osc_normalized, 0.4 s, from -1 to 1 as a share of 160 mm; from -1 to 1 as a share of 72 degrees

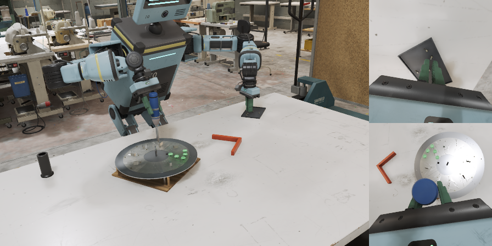R 497 -314 191, 50 0 -86, 0 -100 0, 34. L 517 267 27, 1 0 -100, -95 30 -1, 9. Base. Camera 1489 -1026 645, -69 60 -39, 67 74 -6

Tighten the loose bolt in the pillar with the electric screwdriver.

[0.000, 0.000, 0.000, 0.000, 0.000, 0.000, 1.00, 0.000, 0.000, 0.000, 0.000, 0.000, 0.000, 0.83, 0.000, 0.000, 0.000]
